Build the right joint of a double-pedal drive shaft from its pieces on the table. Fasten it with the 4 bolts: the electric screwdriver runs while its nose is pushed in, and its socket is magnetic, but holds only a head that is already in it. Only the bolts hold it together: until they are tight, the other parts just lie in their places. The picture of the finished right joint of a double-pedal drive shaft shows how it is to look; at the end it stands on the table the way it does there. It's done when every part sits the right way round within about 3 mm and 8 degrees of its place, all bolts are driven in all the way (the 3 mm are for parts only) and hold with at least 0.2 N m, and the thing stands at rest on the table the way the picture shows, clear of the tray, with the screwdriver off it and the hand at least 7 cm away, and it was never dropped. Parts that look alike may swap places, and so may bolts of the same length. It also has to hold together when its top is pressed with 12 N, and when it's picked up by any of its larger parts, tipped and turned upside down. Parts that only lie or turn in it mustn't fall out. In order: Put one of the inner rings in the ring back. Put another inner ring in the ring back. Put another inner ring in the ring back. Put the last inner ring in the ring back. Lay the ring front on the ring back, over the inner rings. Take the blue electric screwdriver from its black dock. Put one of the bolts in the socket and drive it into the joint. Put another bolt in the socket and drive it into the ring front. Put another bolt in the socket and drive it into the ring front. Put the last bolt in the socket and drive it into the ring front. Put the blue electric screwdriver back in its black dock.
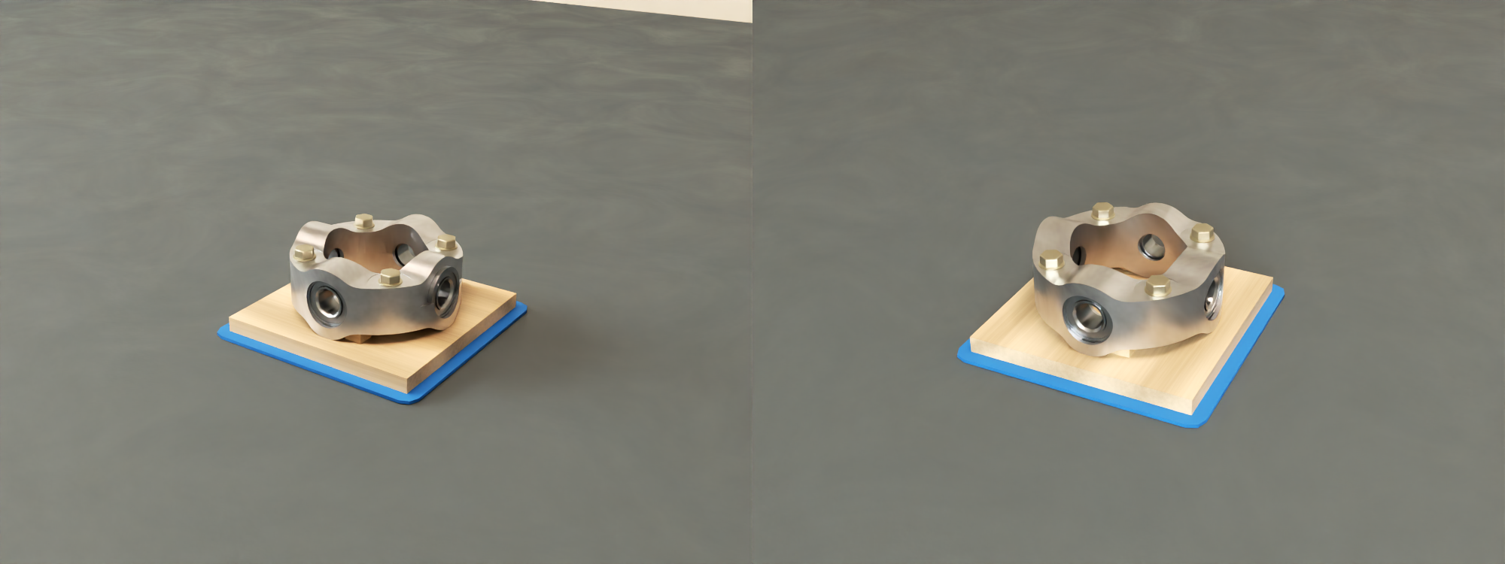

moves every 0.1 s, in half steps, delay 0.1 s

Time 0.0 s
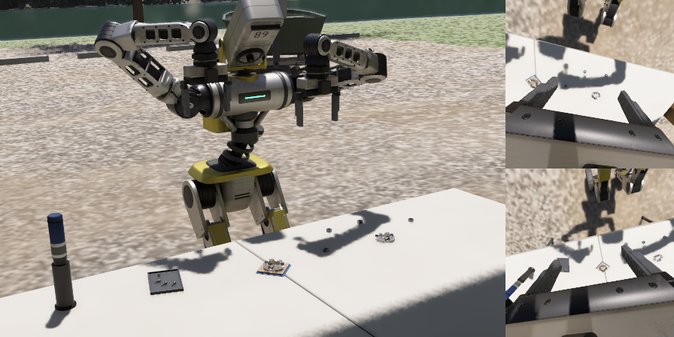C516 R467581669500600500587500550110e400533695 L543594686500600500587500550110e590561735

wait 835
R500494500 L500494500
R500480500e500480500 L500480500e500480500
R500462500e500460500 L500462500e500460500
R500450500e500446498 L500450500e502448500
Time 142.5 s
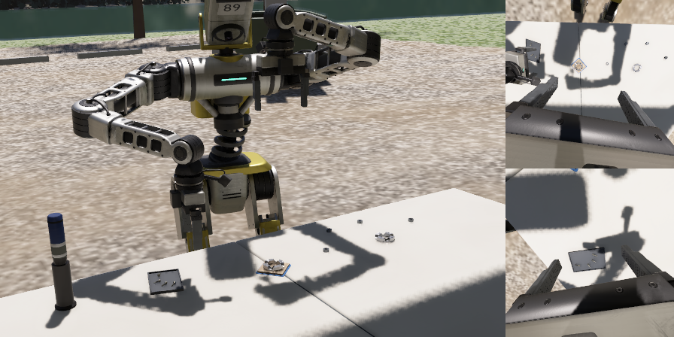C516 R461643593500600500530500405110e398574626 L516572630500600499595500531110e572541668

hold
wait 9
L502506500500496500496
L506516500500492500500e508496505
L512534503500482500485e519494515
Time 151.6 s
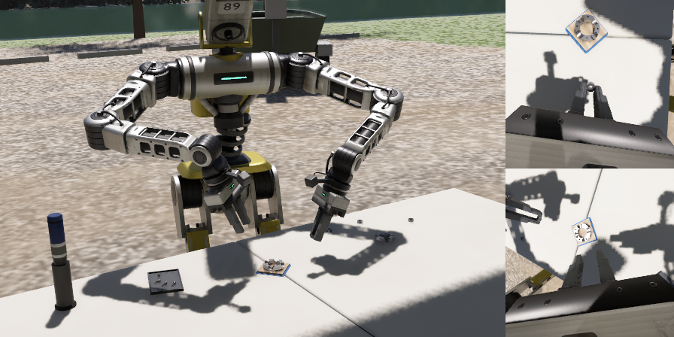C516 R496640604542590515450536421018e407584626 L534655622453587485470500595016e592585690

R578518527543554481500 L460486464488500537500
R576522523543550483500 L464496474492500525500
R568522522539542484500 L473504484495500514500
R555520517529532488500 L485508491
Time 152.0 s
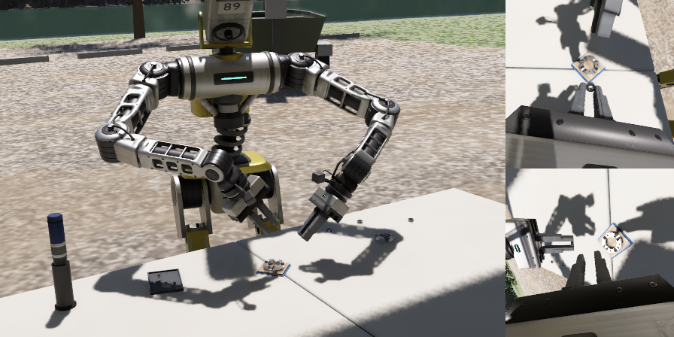C516 R514644610562575522433566466018e414593628 L525653615433572479470500595016e589591689

R539518512518520493500 L492506495498500502500
R525512508508510496500
R512508503
R504504502
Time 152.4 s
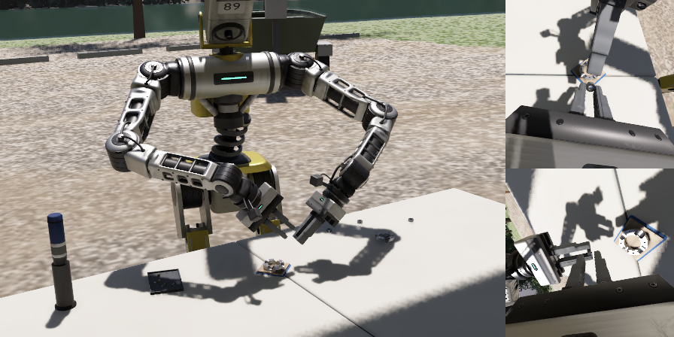C516 R520647612567571521433571478018e418597629 L524653614433571479470500595016e588592689

hold
hold
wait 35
R502502502
R506506504
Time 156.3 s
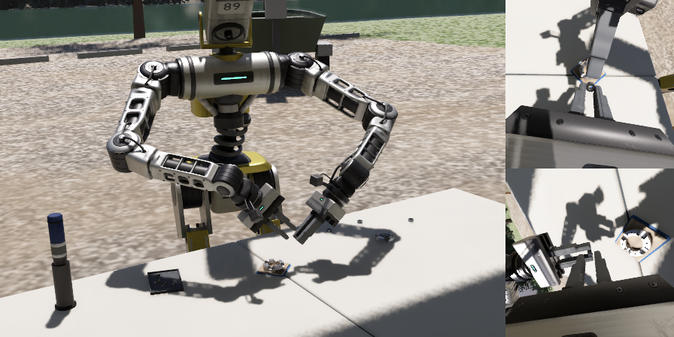C516 R520648612567571521433571478018e418597629 L524653614433571479470500595016e588592689

R508510505
R510512505
R508514505
R508512505
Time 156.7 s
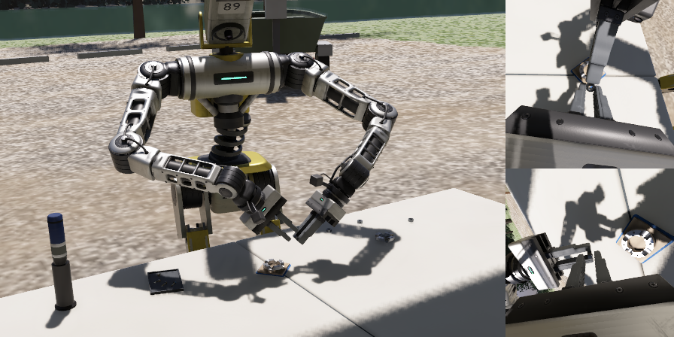C516 R522650613567571521433571478018e420598629 L524653614433571479470500595016e588592689

R504508502
R502504500500500502500
hold
hold
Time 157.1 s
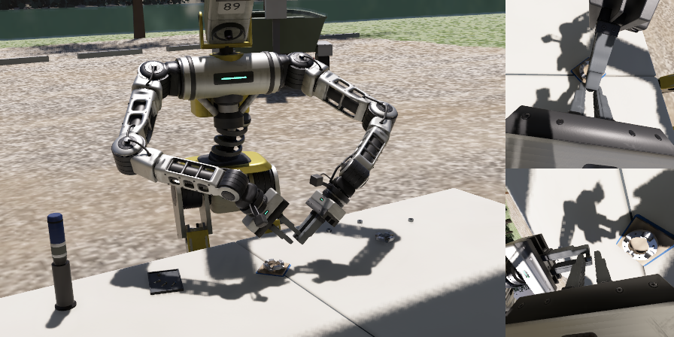C516 R523651613567571521432570478018e421599629 L524653614433571479470500595016e588592689

R500500500500500500482
hold
R500500500
hold
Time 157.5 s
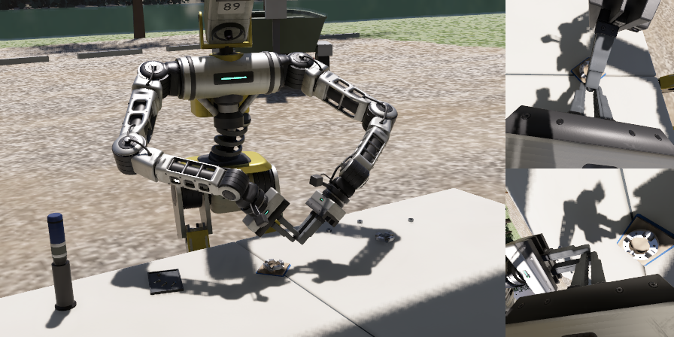C516 R523651613567571521432570478007e421599629 L524653614433571479470500595016e588592689

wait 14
L500500500500500500514
L500500500500500500513
hold
L504500502
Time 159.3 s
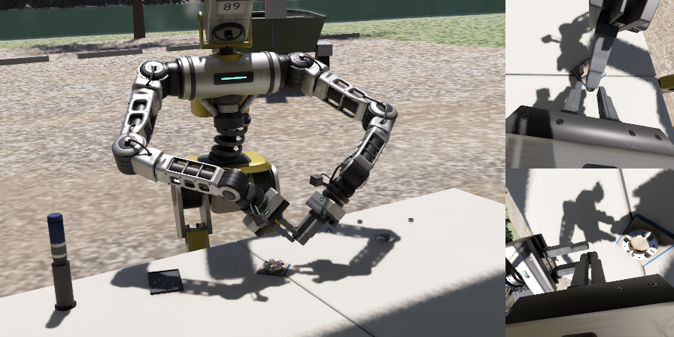C516 R523651613567572521432570478007e421599629 L524653614433571479470500595029e588592689

L510500503
L519500513502500498500
L528498524503500492500
R498500498498504502500 L537496542505500484500
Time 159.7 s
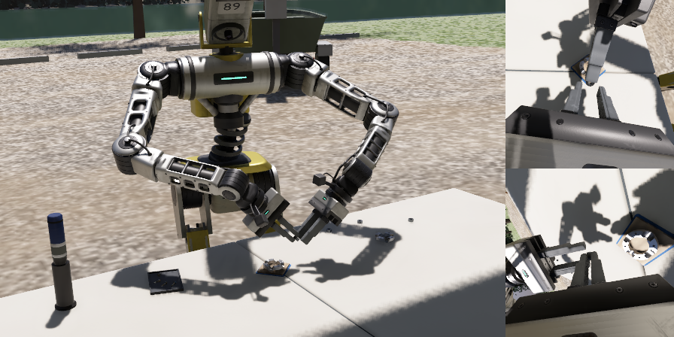C516 R523651613567571521432570478007e421598629 L528653617435573479470500595029e590591691

R496502496499508508500 L540494562507500478500
R494506492499516520500 L539494580510500471500e540448538
R489508489502524530500 L536494592512500465500
R485510485501530540500e529456478 L536498598514500463500
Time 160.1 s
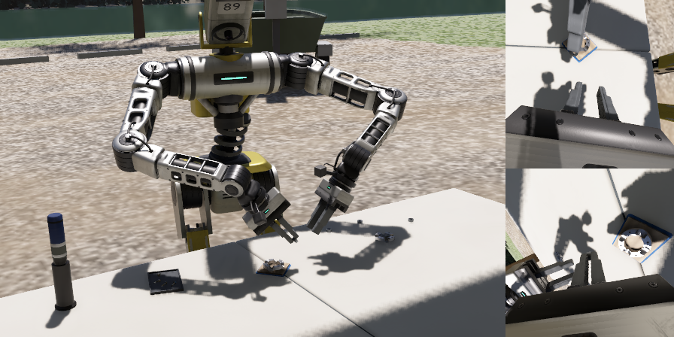C516 R521652612559580514421560486007e422595627 L536652633451586484470501595029e599581699

R481514483501536548500 L536504602514500461500
R479516483501540552500 L538512602514500461500
R477514485501542554500 L540516600514500461500
R479512487499540550500 L540522594514500463500
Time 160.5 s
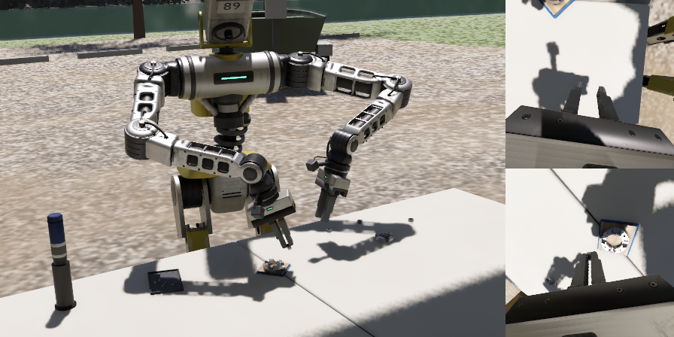C516 R517655608528596503405527512007e433586624 L545654654478597492469501595029e603575708

R481514491499534544500 L535530586512500467500
R486518493500526534500 L528534570510500473500
R490520497502518524500 L519534551509500479500
R494520498501510512500 L510528529
